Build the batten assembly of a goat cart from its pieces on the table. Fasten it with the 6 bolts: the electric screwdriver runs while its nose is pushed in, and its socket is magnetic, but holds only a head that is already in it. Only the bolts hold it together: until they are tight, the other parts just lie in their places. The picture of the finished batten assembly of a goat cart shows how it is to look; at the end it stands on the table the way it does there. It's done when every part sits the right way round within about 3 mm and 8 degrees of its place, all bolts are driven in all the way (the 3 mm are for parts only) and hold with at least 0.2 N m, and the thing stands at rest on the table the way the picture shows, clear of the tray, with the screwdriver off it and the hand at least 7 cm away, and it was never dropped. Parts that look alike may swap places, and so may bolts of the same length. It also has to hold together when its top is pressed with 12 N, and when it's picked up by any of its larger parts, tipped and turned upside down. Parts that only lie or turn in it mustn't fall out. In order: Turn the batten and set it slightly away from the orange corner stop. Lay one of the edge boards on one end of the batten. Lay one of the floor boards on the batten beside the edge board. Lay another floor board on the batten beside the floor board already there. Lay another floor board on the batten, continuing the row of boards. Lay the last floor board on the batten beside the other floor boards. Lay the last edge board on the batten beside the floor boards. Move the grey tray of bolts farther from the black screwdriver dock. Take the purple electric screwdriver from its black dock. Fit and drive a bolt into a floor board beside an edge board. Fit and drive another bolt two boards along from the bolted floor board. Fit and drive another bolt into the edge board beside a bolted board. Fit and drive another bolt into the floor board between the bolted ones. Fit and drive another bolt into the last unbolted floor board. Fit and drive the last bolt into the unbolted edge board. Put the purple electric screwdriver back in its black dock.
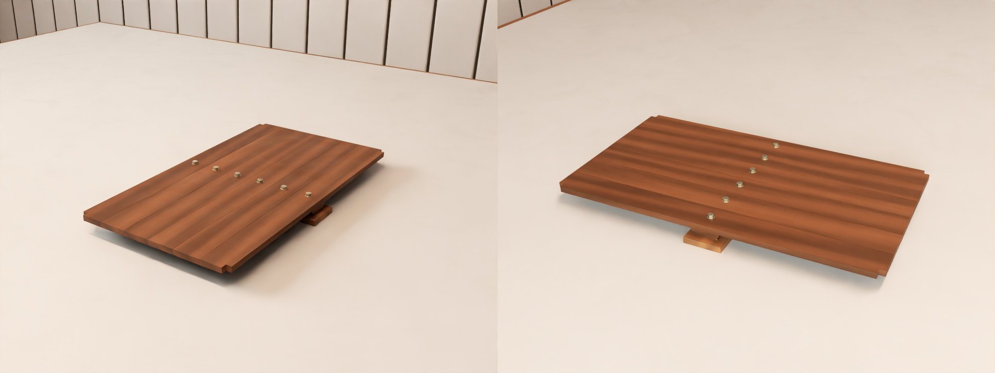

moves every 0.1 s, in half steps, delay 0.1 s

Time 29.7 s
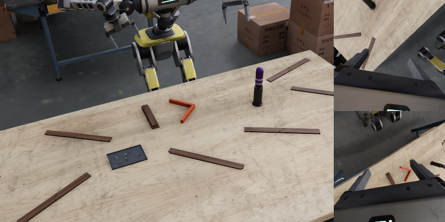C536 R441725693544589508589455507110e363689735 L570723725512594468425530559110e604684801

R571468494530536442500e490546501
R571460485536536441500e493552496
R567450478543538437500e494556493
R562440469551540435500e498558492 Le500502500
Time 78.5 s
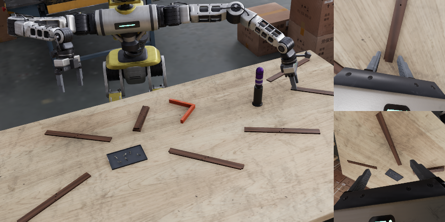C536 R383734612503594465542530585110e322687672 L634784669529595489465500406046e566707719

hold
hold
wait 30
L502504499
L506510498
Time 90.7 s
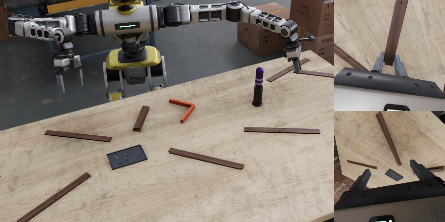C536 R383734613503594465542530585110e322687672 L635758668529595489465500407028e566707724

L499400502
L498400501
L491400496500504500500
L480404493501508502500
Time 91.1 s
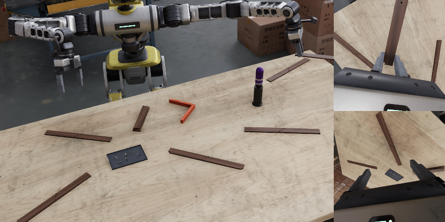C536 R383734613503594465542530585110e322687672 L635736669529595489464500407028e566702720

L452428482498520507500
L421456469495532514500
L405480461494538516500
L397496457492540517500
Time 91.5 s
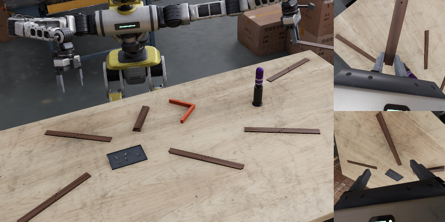C536 R383734613503594465542530585110e322687672 L622722664519596482448494415028e566701721

L395500458493542519500
L393498462493542520500
L391498463491544521500
L390498461491544521500
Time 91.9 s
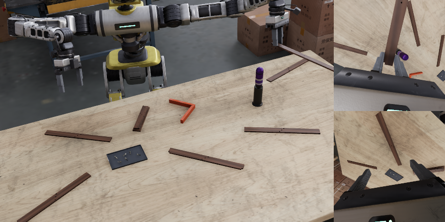C536 R383734612503594465542530585110e322687672 L599721656500596474426482435028e566704724

L392500461491544521500
L392500461491544521500
R515498500495498495500 L391500465489546522500
R535496499486494487500 L392500467488546524500
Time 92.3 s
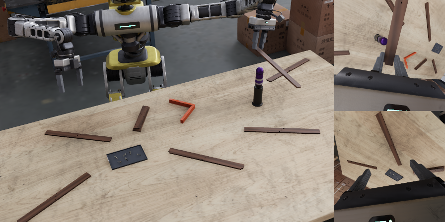C536 R384734612503594465542531585110e322687672 L575720648476593472412467465028e566704723

R564492498477488477500 L390500467488544526500
R588488495466482468500 L387500466488544526500
R602486495461480461500 L387500464488544524500e498482476
R609482498458478458500 L387500466486544526500
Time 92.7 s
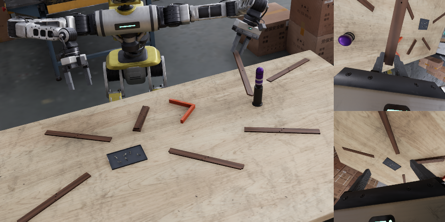C536 R399732612525582448540540582110e321691672 L551720641451584477414450499028e566701718

R612478499456478458500 L390498469485544529500
R612476501455478456500 L393500473485542529500
R611474504458476458500 L397498472482540527500e491484457
R605474505460478459500e530556457 L402496468482538527500
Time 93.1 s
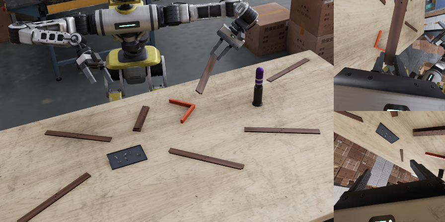C536 R423728611556549433542553574110e324698666 L528720635430570488430436532028e564698710

R602474504460478459500 L404494468483536529500
R604472503458478459500 L402496468484536531500
R603474506458478458500 L407508471485534529500
R600476510458478458500 L419528474486530524500e481528437
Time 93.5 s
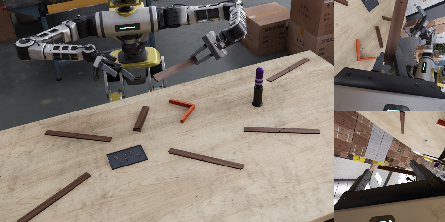C536 R446722612576508435548560563110e335718655 L506719628415553503458429557028e560698696

R596476510461480461500 L439550481489522520500e487550450
R592476502465484464500 L470572489492510510500e493558475
R587476493472488472500e600598502 L493576496497502503500e498554492
R578474483483492484500 L499558498
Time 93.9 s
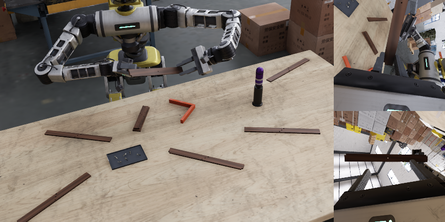C536 R467717613581470449557562554110e355744652 L495732625411543512475430567028e558709689

R568472476492496492500 L500534500500500500500
R560476469 L501516502
R550474472498500499500
R538480479
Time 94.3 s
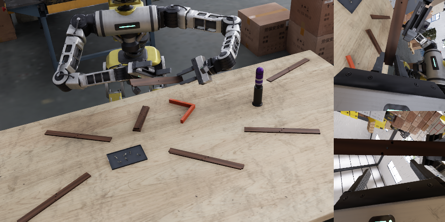C536 R482710607580462454559562552110e370745649 L495738624410543512475430567028e558711689

R523490486
R509496494
R502498499
hold
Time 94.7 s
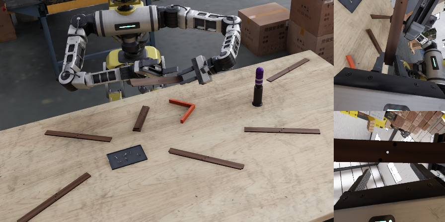C536 R486708605580462454559562551110e373744648 L495738625411543512475430567028e558711689

hold
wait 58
R498500501 L499502498
R489506505e486496502 L494508493495506495500
R474512511 L489520489487512489500
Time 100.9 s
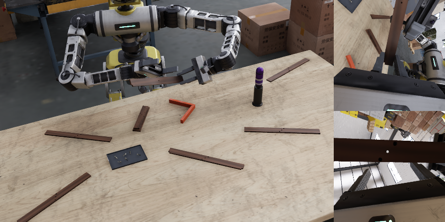C536 R485708605580462454559562551110e372744648 L495738624411543512475430567028e558711688

R458518520 L482532480478520481500
R446526529 L476544473472526474500
R438530531504502501500 L473548470469530471500
R438532531510504506500 L475550469469532471500
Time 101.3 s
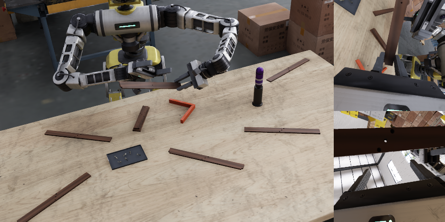C536 R475713610580463453559562552110e360747653 L491746619422559518478447582028e551711678

R450536522524506512500e432448495 L477550469469532471500
R460544505539512523500 L477550467470530473500
R465550493549516528500 L479548466470530473500
R467552492552516532500 L479548466469530471500
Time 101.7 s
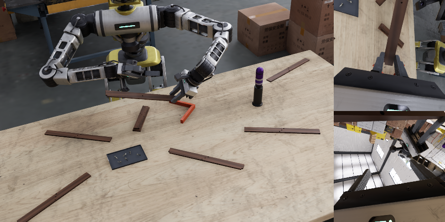C536 R465722614580484442556556561110e348733650 L485757612441579519492471595028e543710668

R467552494554516533500e489406480 L476548465468530471500
R468552496554516531500 L473550462468532471500
R468552498554516531500 L476554465472528474500
R467552501554516531500 L482560472478520481500
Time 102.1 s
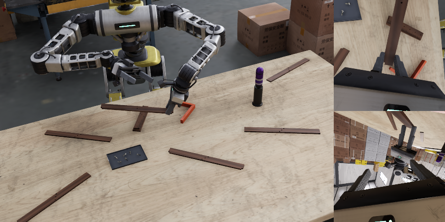C536 R457734613571528435553541574110e347715647 L480768604464593510512494599028e534710661

R468548502554516531500e516432490 L493556483487512489500e482512488
R468550504554518533500 L498544494
R467548507554518531500 L500528500
R465546507554516531500 L501516502
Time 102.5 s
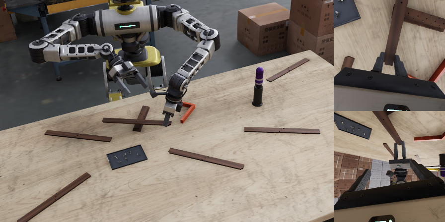C536 R450744613551567446555522580110e350703645 L478779601471596505519501598028e531713659

R465542507553516529500 L500508500
R467538509551514528500 L500506500
R475528507539512523500 L500506500
R483518507526508514500 L501506502
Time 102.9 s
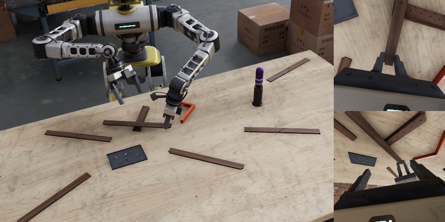C536 R442753615529592473562504579110e356700643 L478781601471596505519501598028e531714659

R491510505515504508500 L501504502
hold
R500500500
hold
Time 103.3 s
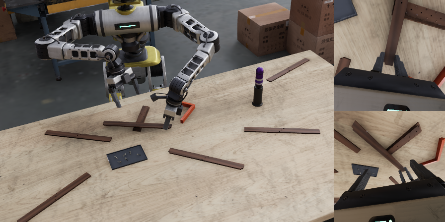C536 R441755615524595481564500577110e358701642 L478782602471596505519501598028e531714660

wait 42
L500502500
L500504500498502501500
L499504498
L499504498
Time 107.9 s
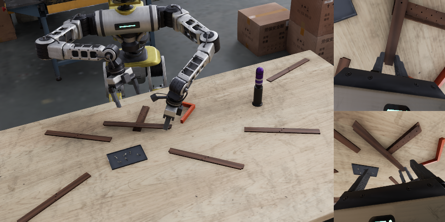C536 R441755615524595481564500577110e358701642 L478783602471596504520502598028e531715660

L500504500
hold
L501500502
L499500502
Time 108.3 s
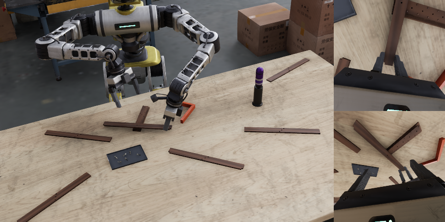C536 R441755615524595481564500577110e358701642 L478783602471596504520502598028e531715660

L498500501
L498502499
L499502498
L501500498
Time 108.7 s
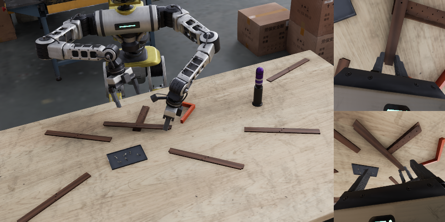C536 R441755615524595481564500577110e358701642 L478784602471596504520502598028e531715660

L501500498
L502500499
L502502501
hold
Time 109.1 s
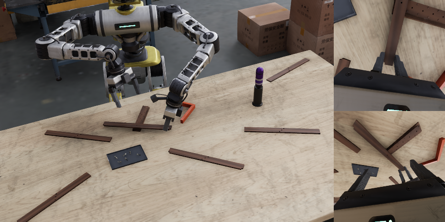C536 R441755615524595481564500577110e358701642 L478784601471595504520502598028e531715660

L501502502
L500502500
hold
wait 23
L500500500499500498515
